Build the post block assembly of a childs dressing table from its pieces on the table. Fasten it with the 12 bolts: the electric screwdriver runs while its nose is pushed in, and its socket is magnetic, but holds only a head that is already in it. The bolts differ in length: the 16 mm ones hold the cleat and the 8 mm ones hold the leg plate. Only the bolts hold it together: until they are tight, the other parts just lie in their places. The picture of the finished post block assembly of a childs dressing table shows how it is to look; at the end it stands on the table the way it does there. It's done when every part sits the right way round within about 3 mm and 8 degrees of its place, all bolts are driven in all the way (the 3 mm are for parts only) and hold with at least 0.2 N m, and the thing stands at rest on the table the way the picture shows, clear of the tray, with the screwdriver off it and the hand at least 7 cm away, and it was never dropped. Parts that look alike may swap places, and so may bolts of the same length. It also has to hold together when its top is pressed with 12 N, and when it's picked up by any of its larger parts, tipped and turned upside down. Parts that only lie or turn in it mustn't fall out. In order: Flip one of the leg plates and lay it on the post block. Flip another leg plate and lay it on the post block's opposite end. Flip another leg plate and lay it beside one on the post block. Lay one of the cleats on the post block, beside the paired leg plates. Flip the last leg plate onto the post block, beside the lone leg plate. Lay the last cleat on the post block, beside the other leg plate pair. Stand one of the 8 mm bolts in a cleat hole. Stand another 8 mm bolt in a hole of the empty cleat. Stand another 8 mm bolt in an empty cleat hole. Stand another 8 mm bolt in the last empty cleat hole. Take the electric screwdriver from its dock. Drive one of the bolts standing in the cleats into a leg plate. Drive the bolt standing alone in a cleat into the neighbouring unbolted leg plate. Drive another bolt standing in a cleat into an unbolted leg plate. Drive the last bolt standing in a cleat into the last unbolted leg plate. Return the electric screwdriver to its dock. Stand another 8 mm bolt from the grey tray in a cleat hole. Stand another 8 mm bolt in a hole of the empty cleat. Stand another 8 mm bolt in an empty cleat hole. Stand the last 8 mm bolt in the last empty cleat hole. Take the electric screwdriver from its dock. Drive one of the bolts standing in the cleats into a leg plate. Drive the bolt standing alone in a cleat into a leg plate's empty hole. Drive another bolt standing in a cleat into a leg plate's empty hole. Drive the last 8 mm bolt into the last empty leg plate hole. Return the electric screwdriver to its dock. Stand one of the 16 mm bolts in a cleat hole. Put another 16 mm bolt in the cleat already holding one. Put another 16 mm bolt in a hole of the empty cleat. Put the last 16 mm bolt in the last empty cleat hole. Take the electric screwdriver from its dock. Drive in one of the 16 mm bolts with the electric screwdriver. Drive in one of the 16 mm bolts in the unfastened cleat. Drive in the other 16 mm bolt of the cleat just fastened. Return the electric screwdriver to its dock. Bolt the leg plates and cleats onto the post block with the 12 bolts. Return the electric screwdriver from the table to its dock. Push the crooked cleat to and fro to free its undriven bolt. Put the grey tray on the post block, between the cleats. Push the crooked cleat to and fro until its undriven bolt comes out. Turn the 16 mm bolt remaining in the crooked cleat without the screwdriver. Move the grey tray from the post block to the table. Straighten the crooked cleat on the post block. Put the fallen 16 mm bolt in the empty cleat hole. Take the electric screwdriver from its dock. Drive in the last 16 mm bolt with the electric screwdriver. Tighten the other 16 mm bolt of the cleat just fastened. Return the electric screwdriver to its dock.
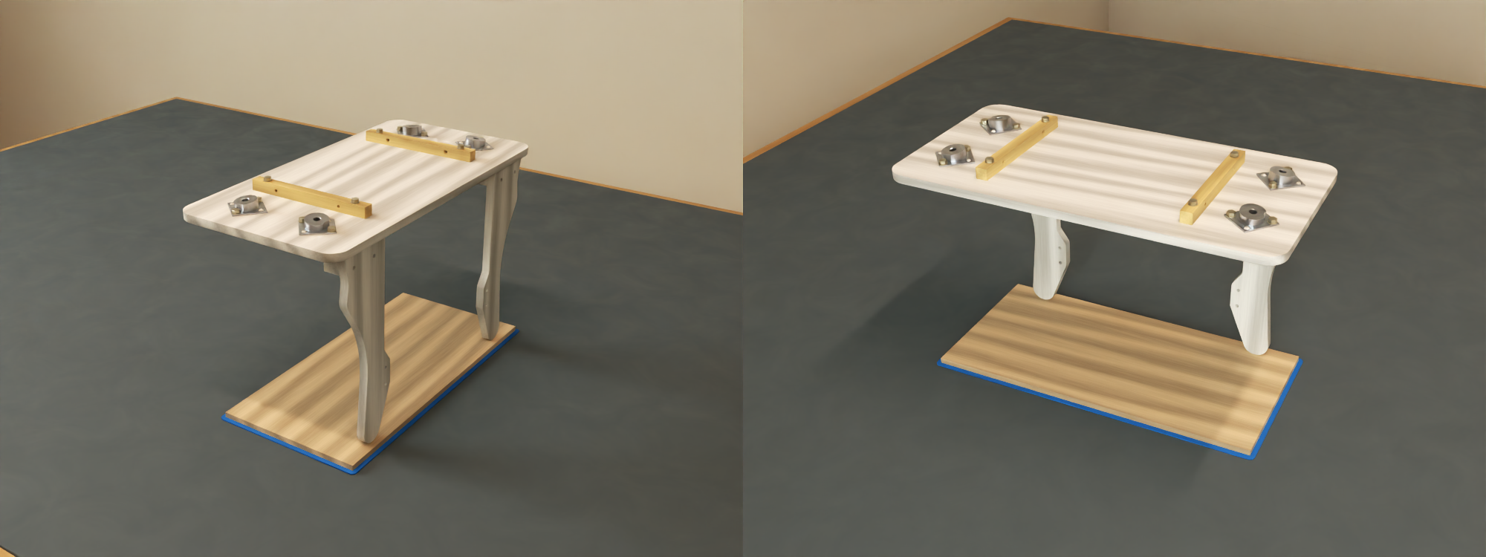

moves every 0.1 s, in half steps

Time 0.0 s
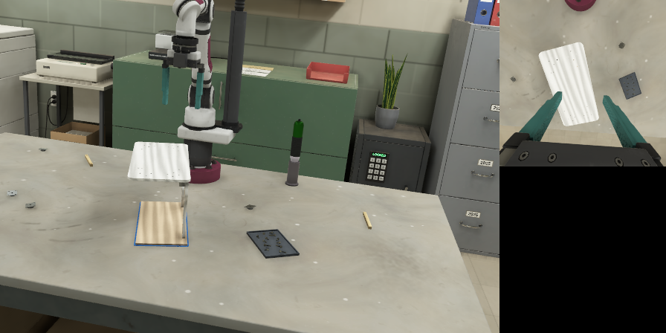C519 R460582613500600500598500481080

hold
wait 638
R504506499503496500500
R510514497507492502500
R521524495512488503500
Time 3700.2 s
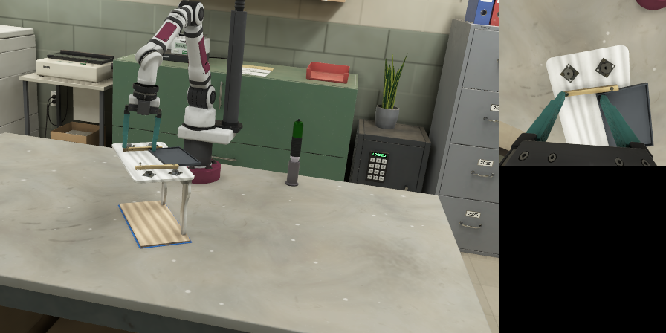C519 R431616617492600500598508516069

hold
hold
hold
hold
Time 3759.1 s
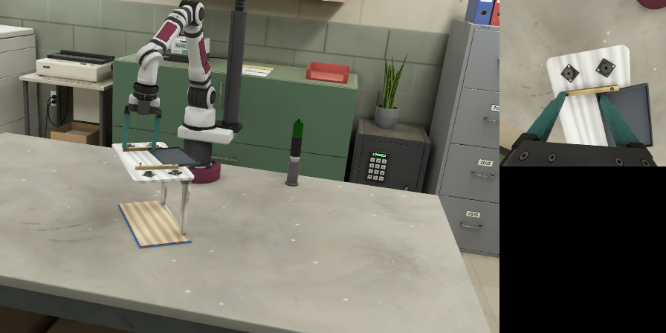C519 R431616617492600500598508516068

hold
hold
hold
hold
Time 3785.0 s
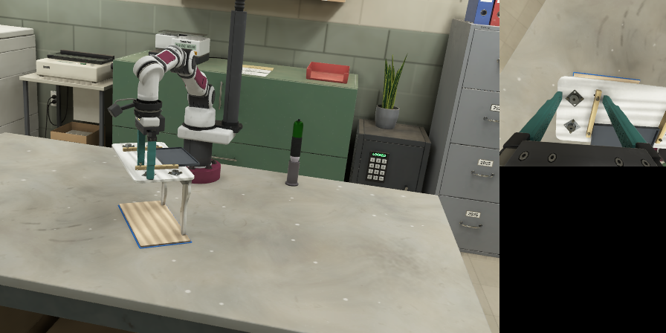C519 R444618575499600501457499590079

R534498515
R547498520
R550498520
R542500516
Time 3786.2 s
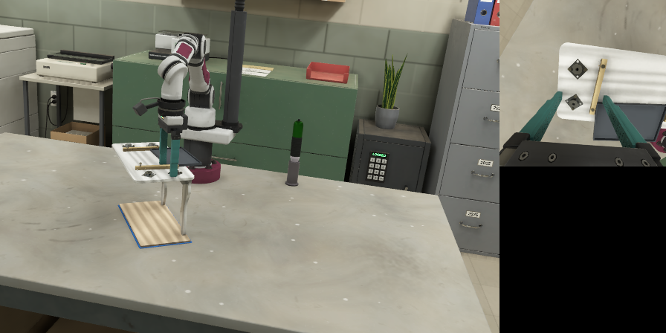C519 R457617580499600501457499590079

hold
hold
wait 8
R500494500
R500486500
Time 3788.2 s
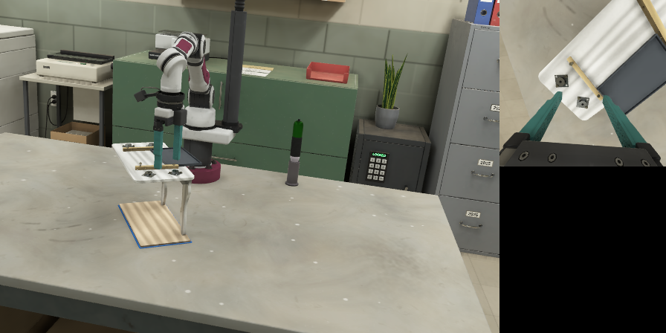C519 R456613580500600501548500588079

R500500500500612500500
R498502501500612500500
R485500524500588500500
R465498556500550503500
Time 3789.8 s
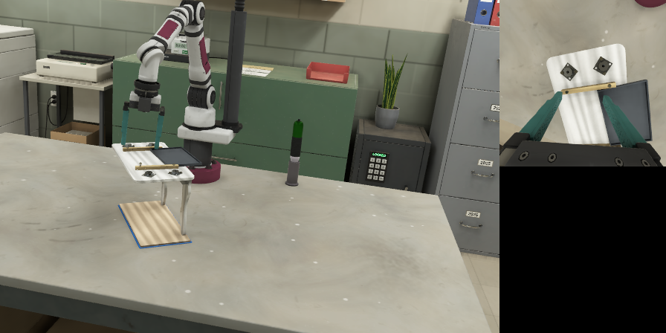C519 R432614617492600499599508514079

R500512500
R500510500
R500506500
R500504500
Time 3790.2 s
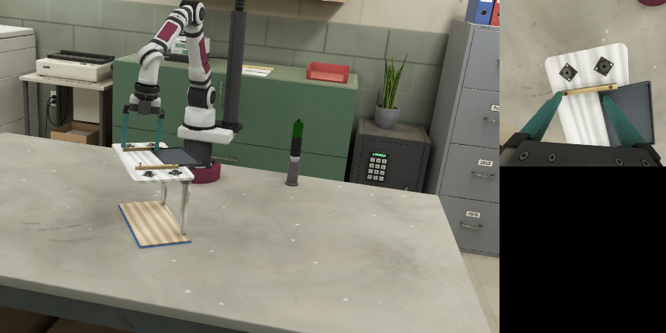C519 R432616617492600499599508514079

hold
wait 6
R500500500500500500493
hold
R497500500500500500478
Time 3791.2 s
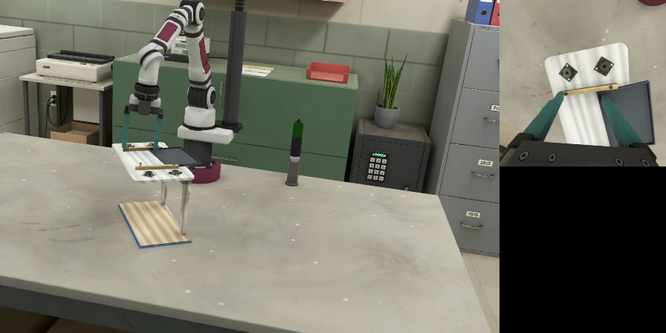C519 R432616617492600499599508514073

hold
R497500500
hold
hold
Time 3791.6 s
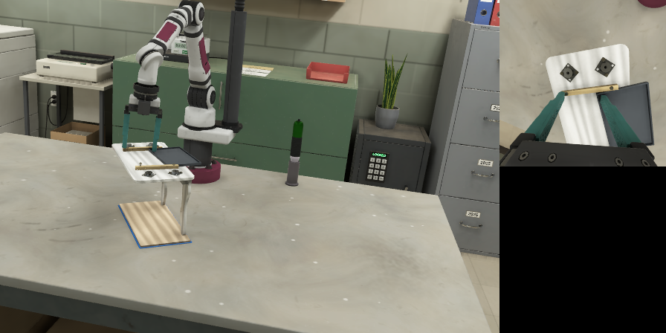C519 R432616617492600499598508516070

hold
hold
hold
hold
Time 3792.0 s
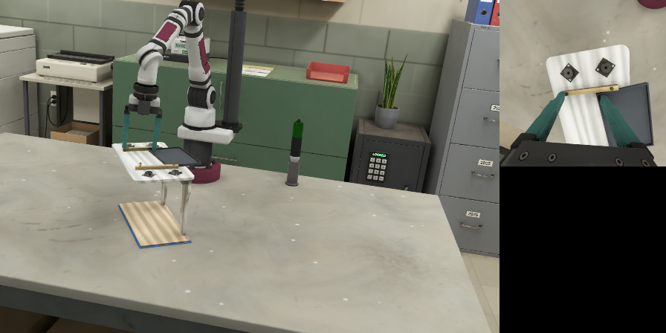C519 R432616617492600500598508517070

hold
hold
hold
hold
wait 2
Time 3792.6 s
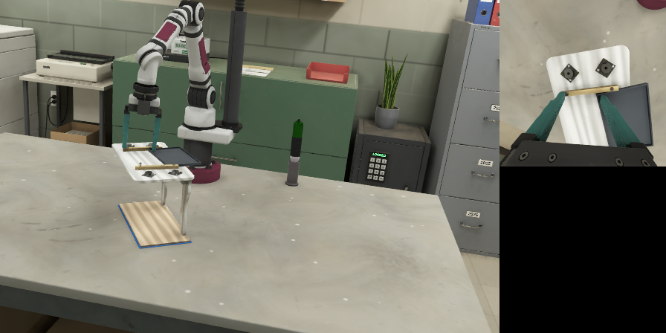C519 R432616617492600500598508517069

hold
hold
hold
hold
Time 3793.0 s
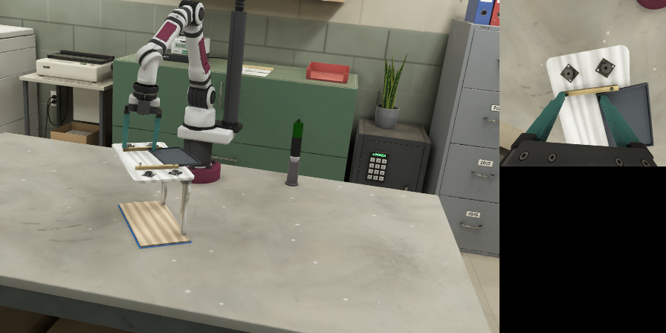C519 R431616617492600500598508516069

hold
hold
hold
hold
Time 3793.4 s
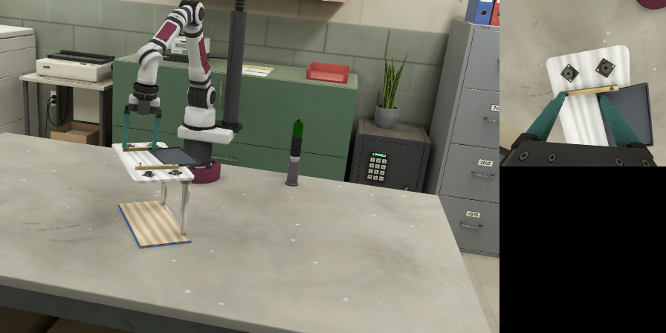C519 R431616617492600500598508516069

hold
hold
hold
hold
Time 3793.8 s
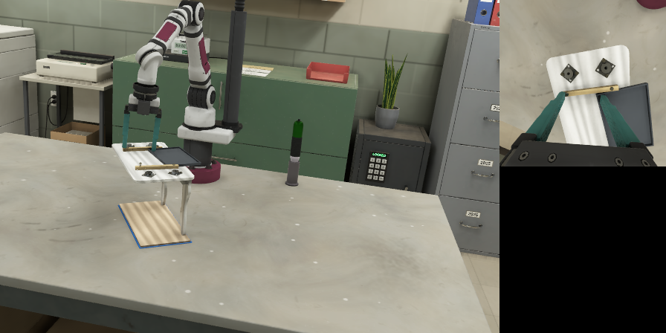C519 R431616617492600500598508516069

hold
hold
hold
hold
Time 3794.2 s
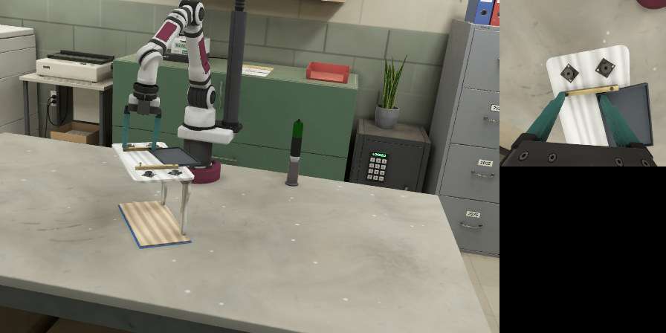C519 R431616617492600500598508516068

hold
hold
hold
hold
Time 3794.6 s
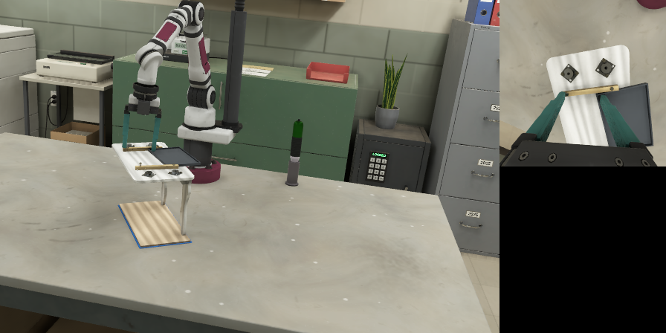C519 R431616617492600500598508516068

hold
hold
hold
hold
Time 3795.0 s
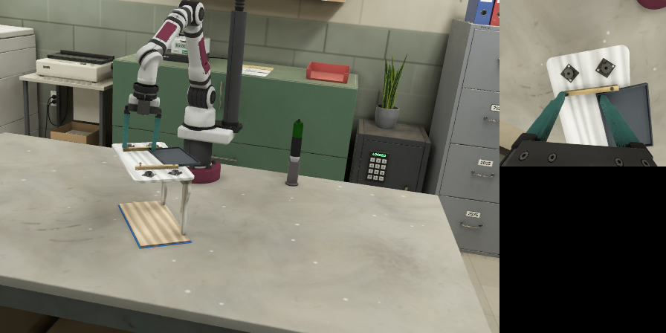C519 R431616617492600500598508516068

hold
hold
hold
hold
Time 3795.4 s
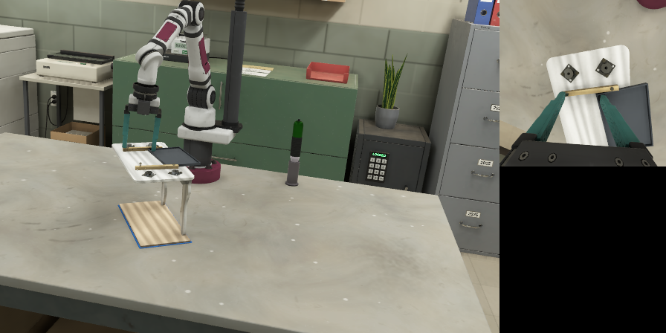C519 R431616617492600500598508516068

hold
hold
hold
hold
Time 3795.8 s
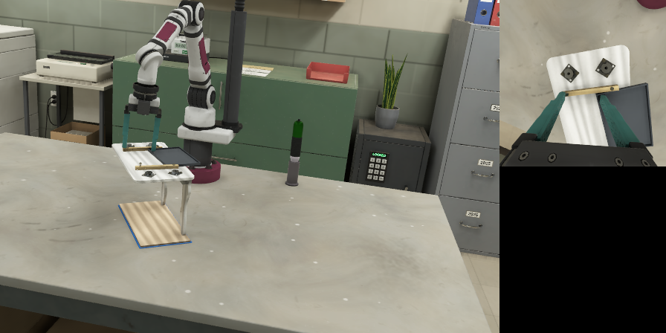C519 R431616617492600500598508516068

hold
hold
hold
hold
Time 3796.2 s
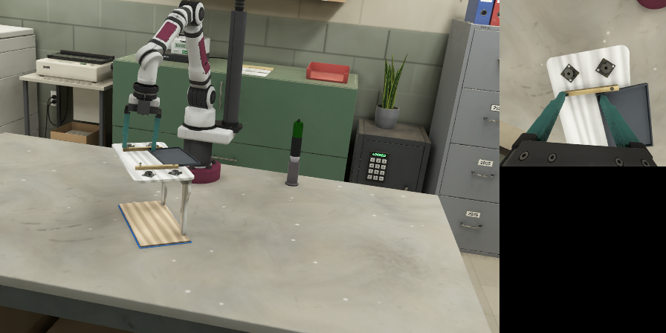C519 R431616617492600500598508516068

hold
hold
hold
hold
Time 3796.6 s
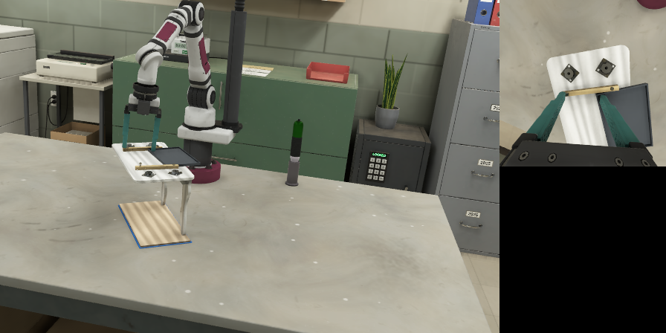C519 R431616617492600500598508516068

hold
hold
hold
hold
hold
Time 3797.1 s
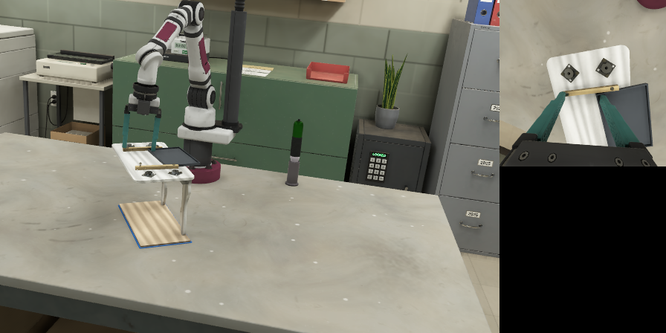C519 R431616617492600500598508516067

hold
hold
hold
hold
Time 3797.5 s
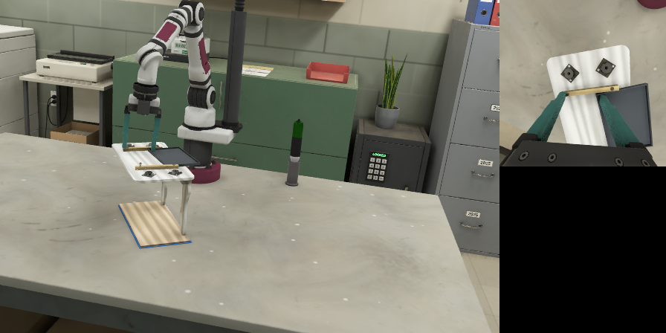C519 R431616617492600500598508516067

hold
R502502496499504498514
hold
hold
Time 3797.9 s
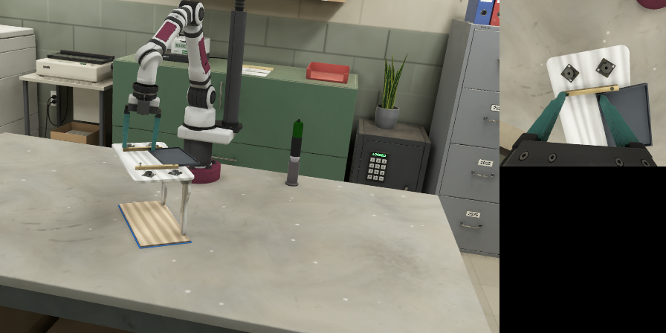C519 R431616617492600500598508516068

hold
hold
hold
R500496500
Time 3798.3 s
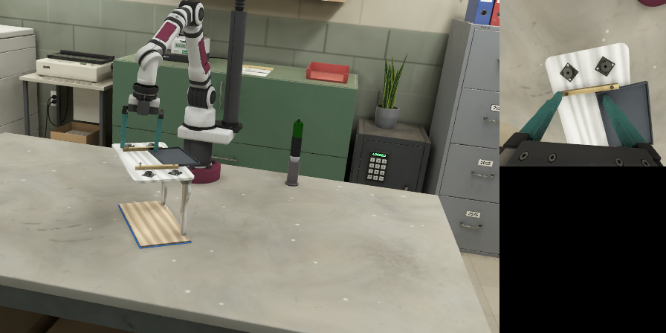C519 R432616616493600499599507515080

R500490500
R500486500
R501484502
R501486502501484502500
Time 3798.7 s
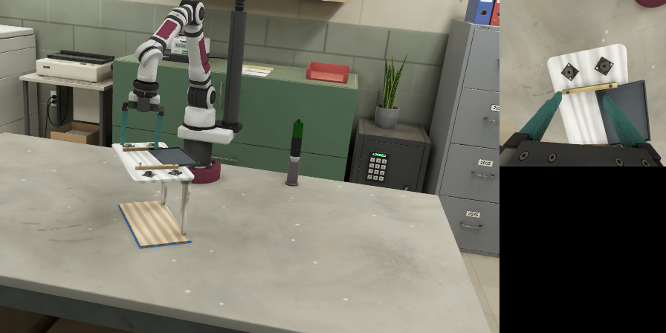C519 R432614617493600499599507514080

R500492500504442502500
R500498500508404501460
R500500500510390500460
R500500500508388501460
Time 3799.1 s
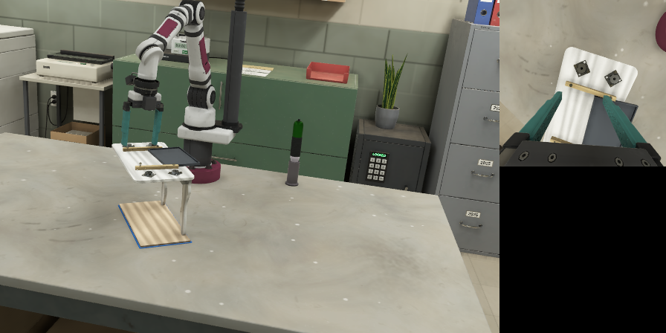C519 R432613616492600500575506566076

R497500500508388501460
R497500500508388501460
R500500500508388501460
R504500485506400501467
